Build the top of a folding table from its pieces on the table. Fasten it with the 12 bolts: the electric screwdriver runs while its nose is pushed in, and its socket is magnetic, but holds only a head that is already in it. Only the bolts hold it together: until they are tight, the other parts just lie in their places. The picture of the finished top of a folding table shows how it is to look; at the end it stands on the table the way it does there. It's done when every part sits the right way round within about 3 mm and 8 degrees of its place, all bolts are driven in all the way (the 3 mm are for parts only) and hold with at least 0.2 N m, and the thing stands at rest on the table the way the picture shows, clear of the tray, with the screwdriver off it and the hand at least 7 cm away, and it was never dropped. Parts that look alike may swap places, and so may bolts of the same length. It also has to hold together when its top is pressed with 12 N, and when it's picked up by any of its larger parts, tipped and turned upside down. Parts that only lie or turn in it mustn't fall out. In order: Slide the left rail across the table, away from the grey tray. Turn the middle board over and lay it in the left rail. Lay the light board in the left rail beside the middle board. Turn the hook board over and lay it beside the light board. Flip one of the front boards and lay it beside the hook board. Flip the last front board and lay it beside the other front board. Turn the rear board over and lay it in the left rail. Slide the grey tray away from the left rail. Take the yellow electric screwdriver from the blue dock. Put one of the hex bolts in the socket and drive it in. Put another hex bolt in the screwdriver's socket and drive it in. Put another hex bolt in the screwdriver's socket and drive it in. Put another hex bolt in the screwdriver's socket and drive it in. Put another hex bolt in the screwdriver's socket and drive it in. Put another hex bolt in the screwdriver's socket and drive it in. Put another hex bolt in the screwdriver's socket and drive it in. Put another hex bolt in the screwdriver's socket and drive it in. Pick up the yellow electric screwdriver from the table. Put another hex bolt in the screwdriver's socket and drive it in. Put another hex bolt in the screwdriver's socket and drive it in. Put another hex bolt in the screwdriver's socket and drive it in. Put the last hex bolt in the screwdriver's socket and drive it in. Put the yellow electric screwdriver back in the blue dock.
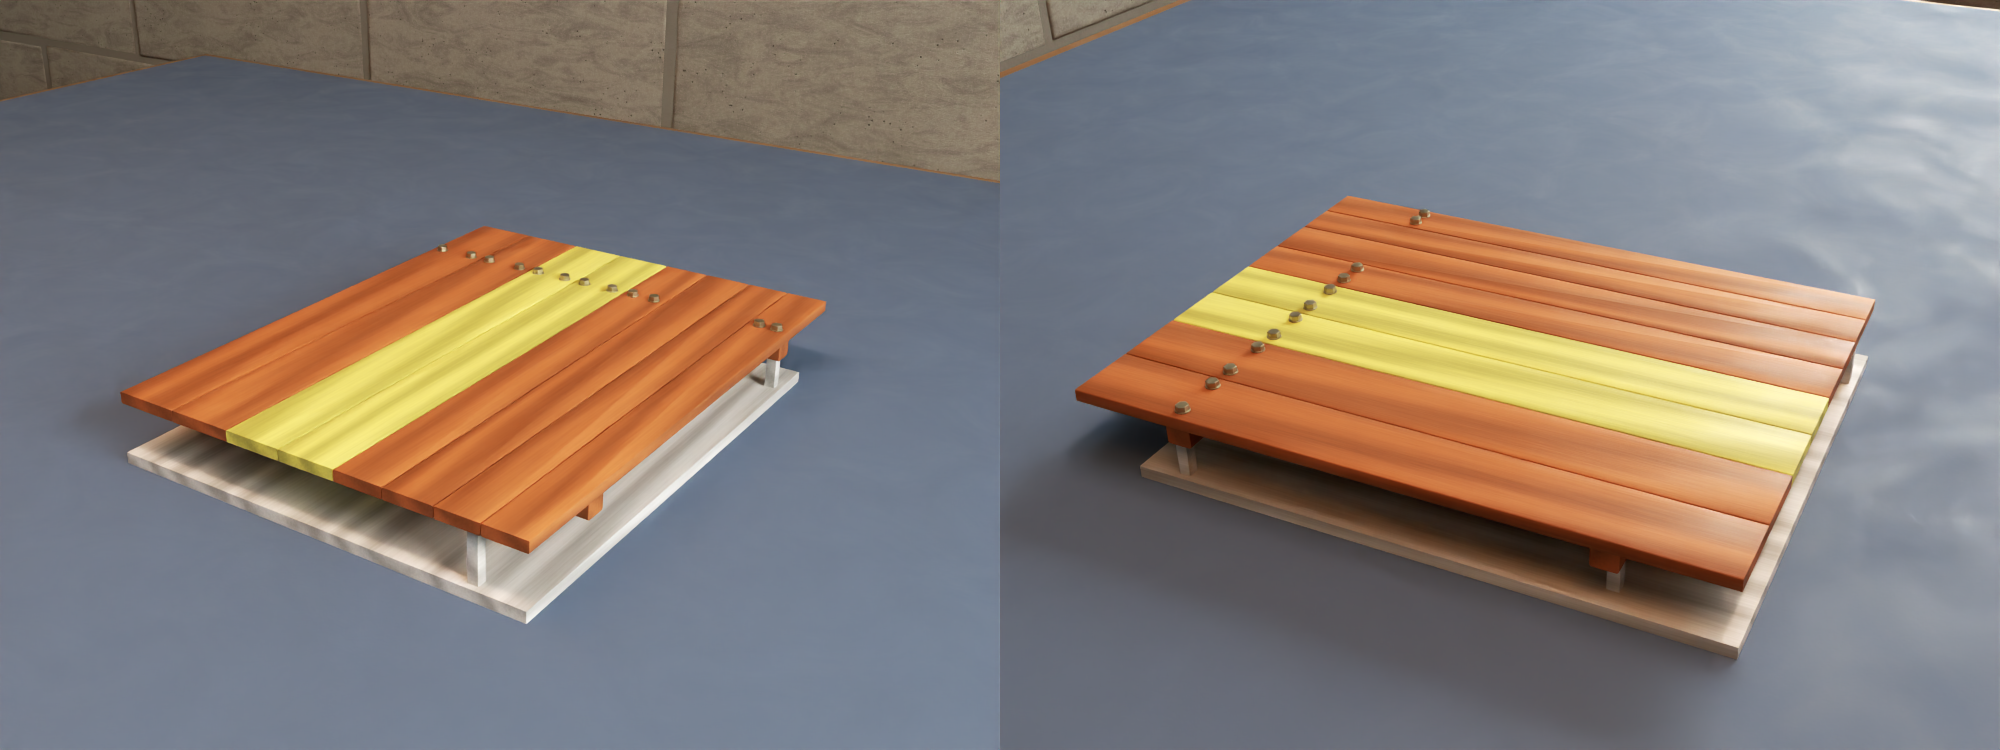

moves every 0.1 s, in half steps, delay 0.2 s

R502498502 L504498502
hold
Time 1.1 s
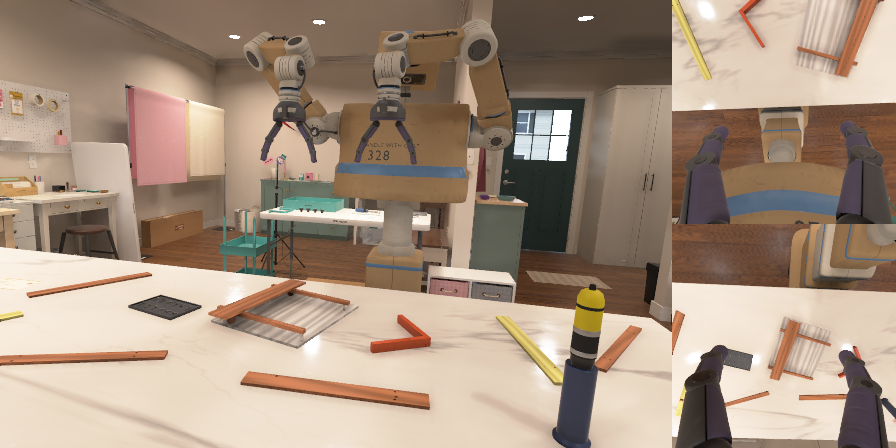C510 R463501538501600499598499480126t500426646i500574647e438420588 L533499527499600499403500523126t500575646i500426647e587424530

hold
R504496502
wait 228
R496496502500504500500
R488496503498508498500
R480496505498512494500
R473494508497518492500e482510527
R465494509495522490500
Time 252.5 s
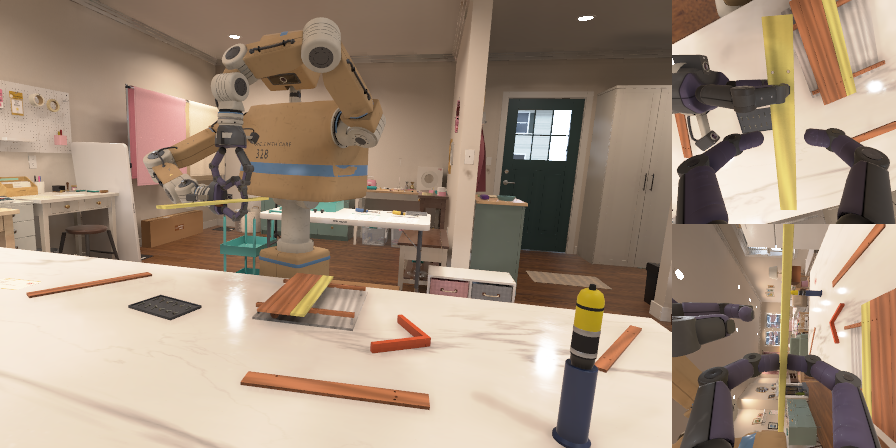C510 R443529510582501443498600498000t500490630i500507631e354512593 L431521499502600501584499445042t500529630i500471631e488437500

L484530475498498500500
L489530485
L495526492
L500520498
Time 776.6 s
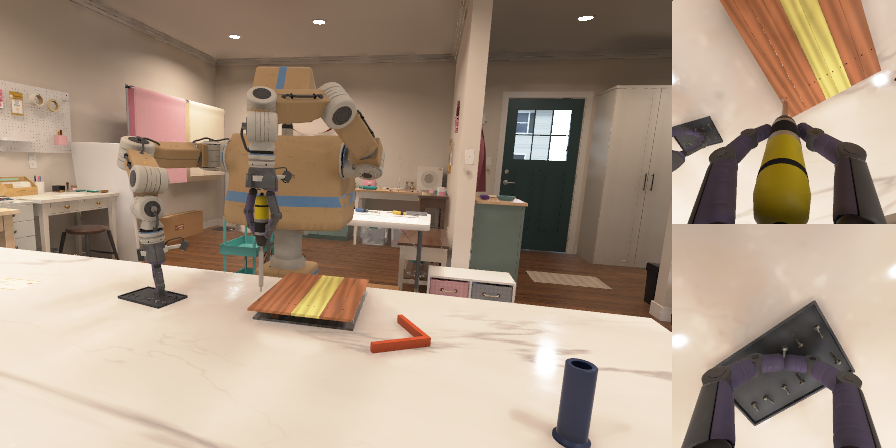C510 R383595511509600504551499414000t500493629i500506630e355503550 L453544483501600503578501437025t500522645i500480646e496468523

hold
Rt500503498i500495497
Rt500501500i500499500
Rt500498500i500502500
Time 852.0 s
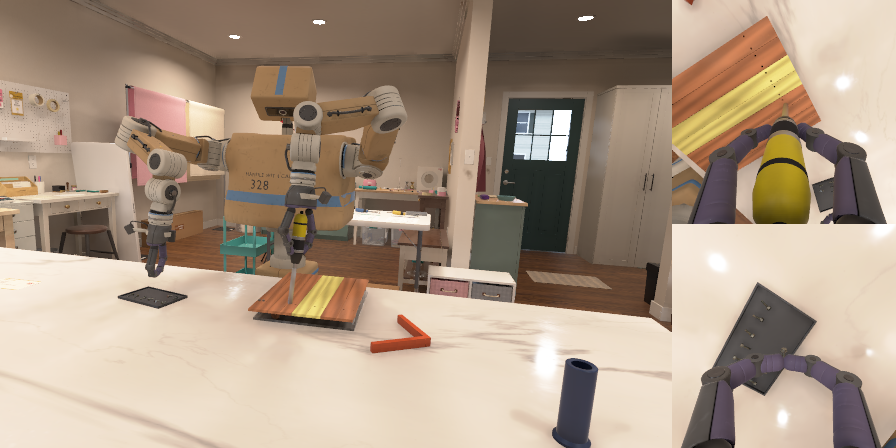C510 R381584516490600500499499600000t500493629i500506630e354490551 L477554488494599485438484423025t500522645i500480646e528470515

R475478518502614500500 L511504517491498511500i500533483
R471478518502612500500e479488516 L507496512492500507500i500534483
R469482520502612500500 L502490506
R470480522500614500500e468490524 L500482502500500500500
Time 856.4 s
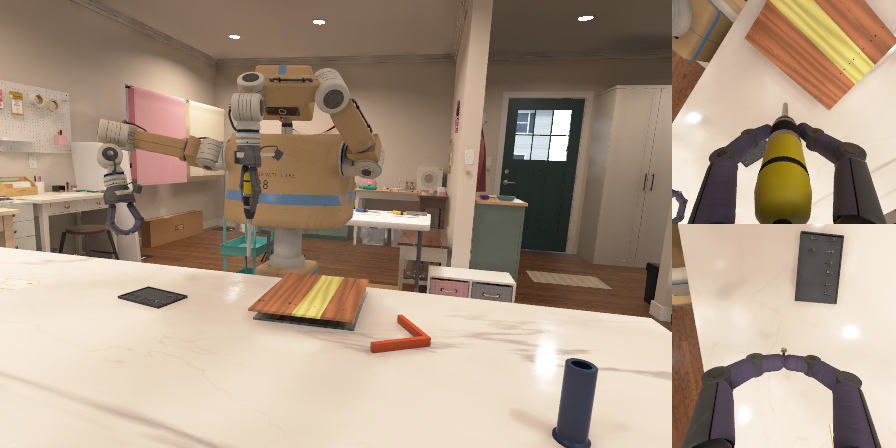C510 R348563545524596488464497407000t500493629i500506630e318490605 L442531505503600504551502414025t500522646i500480646e493457532

R500488530489514481500
R508492521489510481500
R515496513489506483500
R523500506489502483500
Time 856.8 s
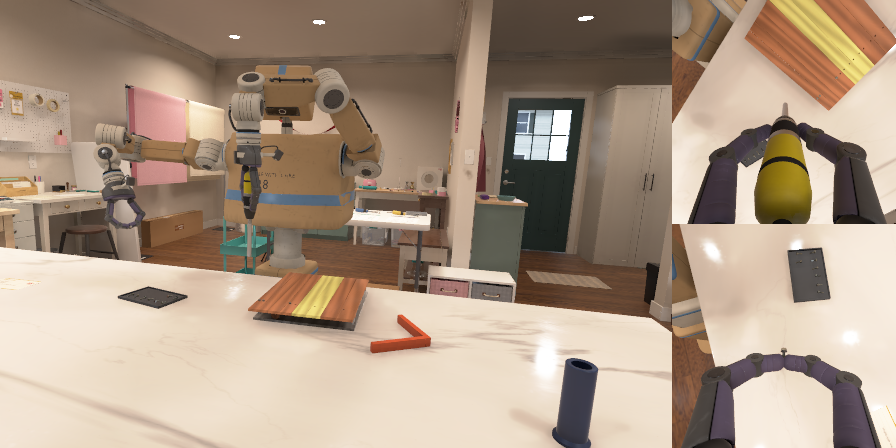C510 R345560554538589473445497416000t500493629i500506630e317500624 L442531505503600504551502414025t500522646i500480646e493457532

R528504502489498483500
R534506497489496483500
R541508491489496483500
R547510486489494485500
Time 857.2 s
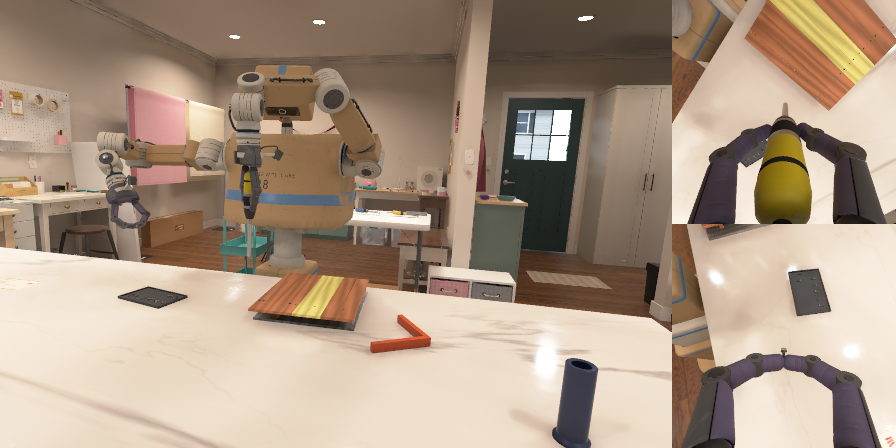C510 R349560555548580465443498418000t500493629i500506630e318505632 L442531505503600504551502414025t500522646i500480646e493457532

R551510482489494485500
R554512478489494483500
R560512475489492483500
R562512471489492483500
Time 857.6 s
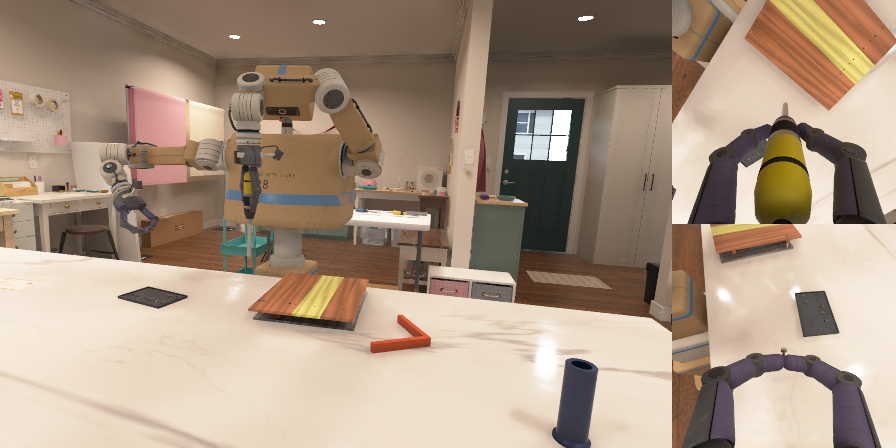C510 R359563552558571461446498416000t500493629i500506630e318506632 L442531505503600504551502414025t500522646i500480646e493457532

R566514467489494483500
R568514465489494483500
R572514465489494483500
R571514463489496485500e497512434
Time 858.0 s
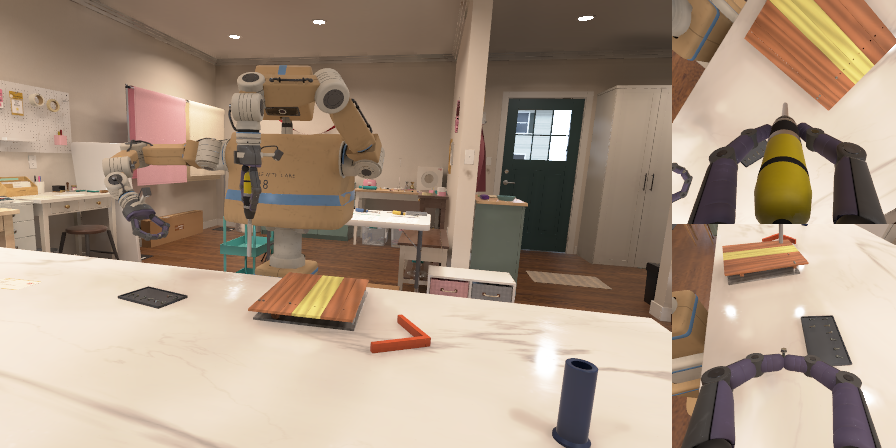C510 R370566546568562460450498413000t500493629i500506630e317504625 L442531505503600504551502414025t500522646i500480646e493457532

R571514463489498485500 Le496500502
R571514463491500485500e505526429
R573512462491500485500 Le496496498
R573516462491500485500e515544431
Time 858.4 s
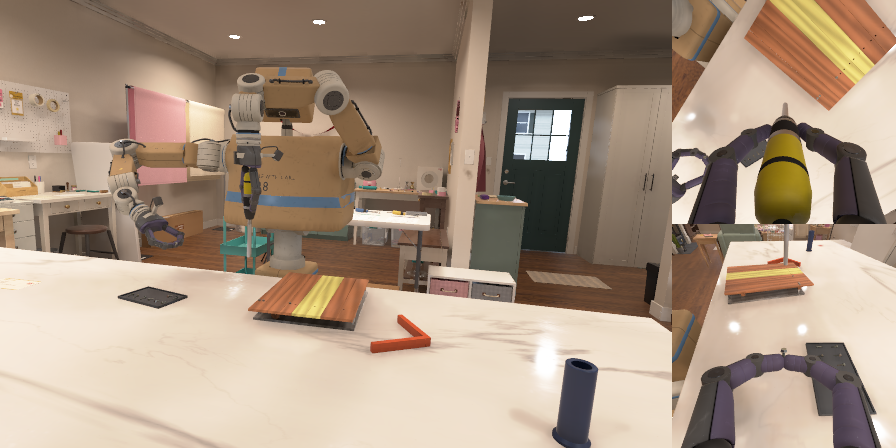C510 R387570537577549459454498411000t500493629i500506630e316504610 L442531505503600504551502414025t500522646i500480646e493458533

R573510460489502485500
R573514462491504485500
R569508463491504485500
R568510465491506487500
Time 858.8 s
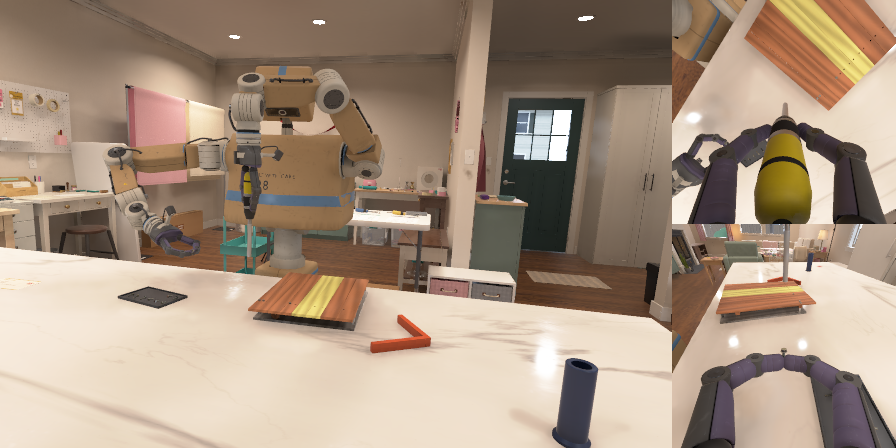C510 R403573528582537457454498411000t500493629i500506630e319512595 L442531505503600504551502414025t500522646i500480646e493457533

R568508465491508487500
R566508467493508486500e541548453
R564508469493510488500
R562504471491512489500
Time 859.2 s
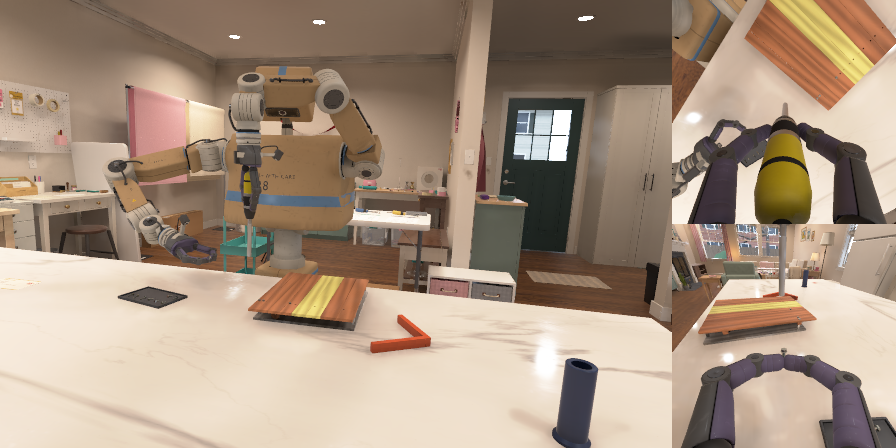C510 R417575520584526452451497413000t500493629i500506630e325522584 L442531505503600504551502414025t500522646i500480646e493457533

R556504476491514491500
R554502478493514490500
R551500482493516490500
R547498484493518492500e543542485
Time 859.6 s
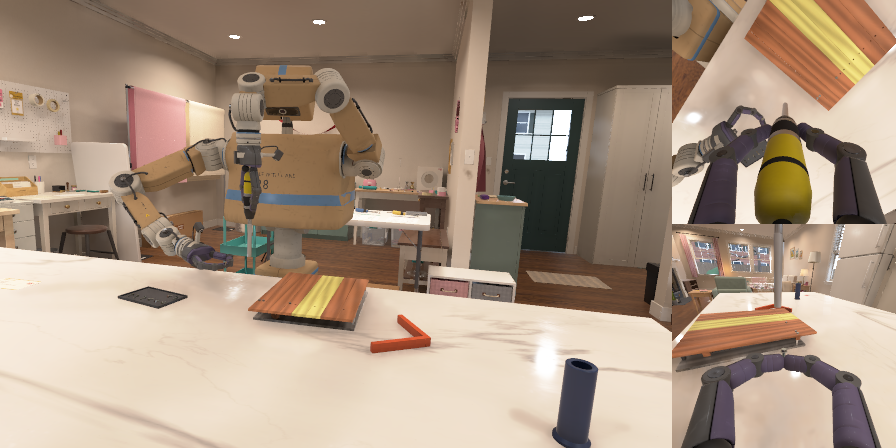C510 R430577514582516445445497417000t500493629i500506630e334532577 L442531505503600504551502414025t500522646i500480646e493457532

R543498487494518494500
R537498491496518494500
R534496493496520494500
R530492498496522496500
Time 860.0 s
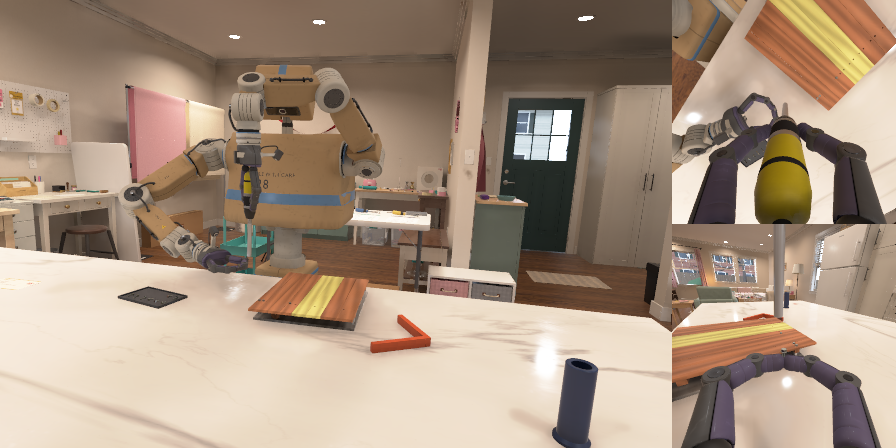C510 R439577509576508435435497424000t500493629i500506629e343542574 L442531505503600504551502414025t500522646i500480646e493457532

R526492502496524498500
R520490504496524498500
R514488505498522498500
R512488505498520498500
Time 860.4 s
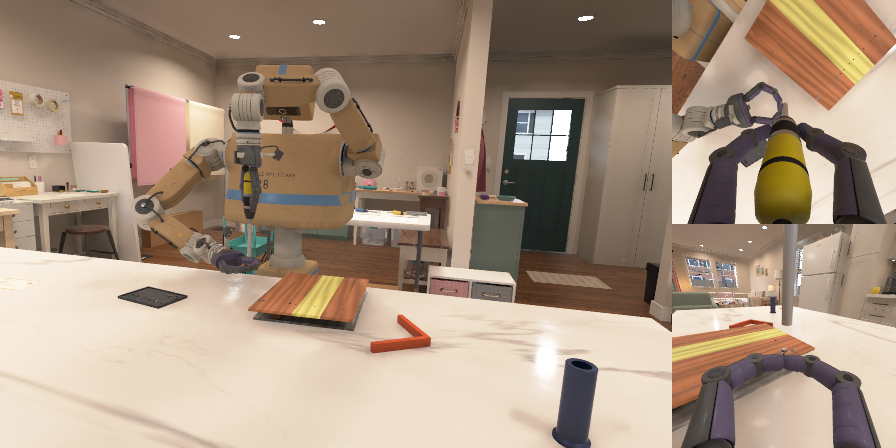C510 R446576508565504424424498435000t500493629i500506629e351550575 L442531505503600504551502414025t500522646i500480646e493457532

R512488503498516498500
R510490499500512500500e526512496
R508490495500508500500
R508490493 Li500533484
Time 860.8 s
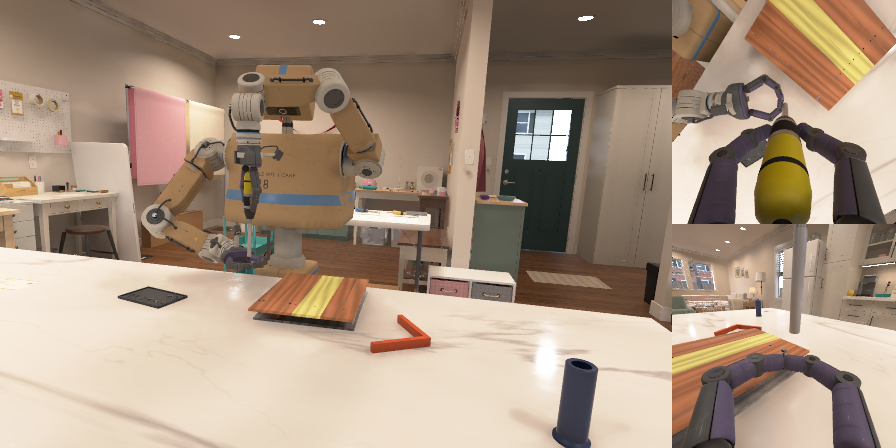C510 R448574508554502416416498446000t500493629i500506629e358557578 L442531505503600504551502414025t500522646i500480646e493457532

R508492493
hold
hold
hold
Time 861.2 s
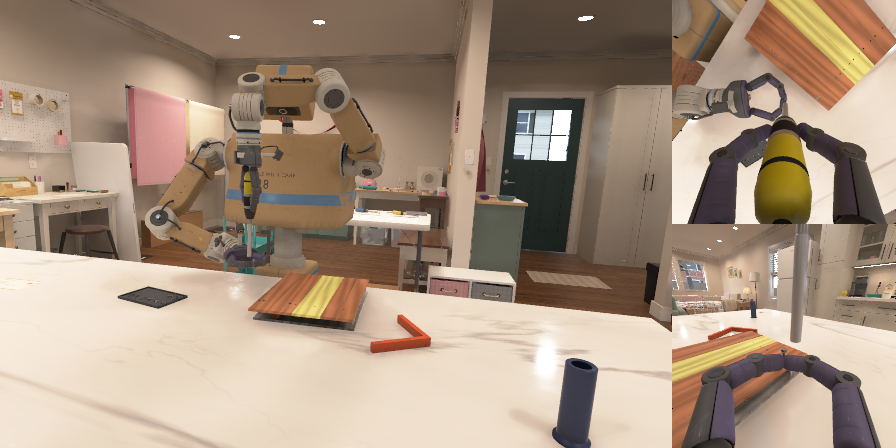C510 R449573507551502414414498449000t500493629i500506629e361558577 L442531505503600504551502414025t500522646i500480646e493457532

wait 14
Rt500502500
hold
hold
hold
hold
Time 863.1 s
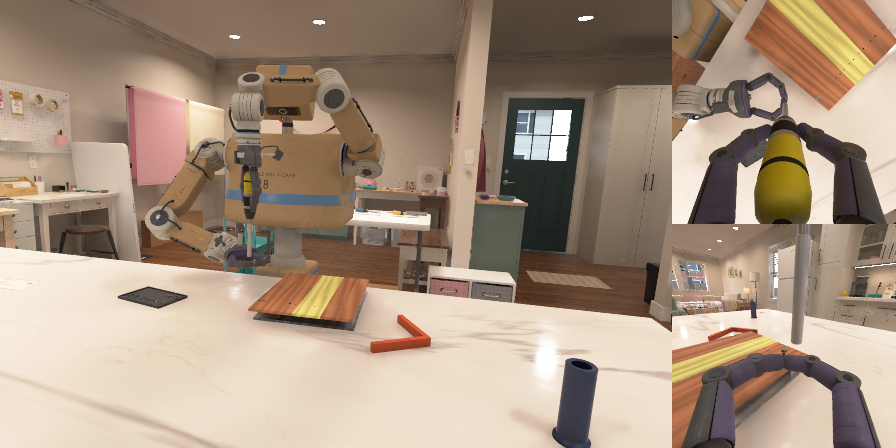C510 R449573506551502414414498449000t500493629i500506630e361558577 L442531505503600504551502414025t500522646i500480646e493457532

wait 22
R500496500 L502496502500494500500
R496494500 L504496502500486500500
R492492499 L504498504500478500500
R490490499 L502498504500474500500e504498500
R492492499 L502496504500478500500
